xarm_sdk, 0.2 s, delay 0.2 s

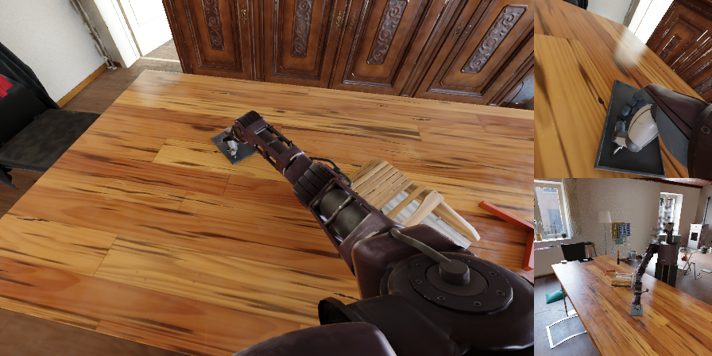R 670 -139 0, 1 21 -98, 100 -5 0, 5, tips 15 27 90, 15 52 92, 6 36 62, -8 34 56, -18 33 50. Base. Head -24 53. Camera 119 -32 576, 55 -24 -80, -41 -91 0
arm.set_servo_cartesian([669.8, -138.5, 0.4, 179.8, -11.9, 87.4])
arm.set_gripper_position(51)
arm.move_thumb(14.5, 26.7, 90.3)
arm.move_index(15.0, 52.2, 91.8)
arm.move_middle(5.6, 36.1, 61.9)
arm.move_ring(-7.9, 33.6, 55.7)
arm.move_little(-17.8, 32.6, 50.0)
base.move(0.0, 0.0, 0.0)
head.move(-24.0, 53.1)

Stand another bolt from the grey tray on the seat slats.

arm.set_servo_cartesian([669.6, -138.2, -0.8, 179.9, -11.9, 87.4])
arm.set_gripper_position(0)
arm.move_thumb(14.8, 32.8, 88.5)
arm.move_index(16.0, 47.2, 89.7)
arm.move_middle(5.6, 36.1, 58.9)
arm.move_ring(-8.0, 33.5, 52.6)
arm.move_little(-16.9, 32.6, 48.0)
base.move(-0.1, 0.1, 0.0)
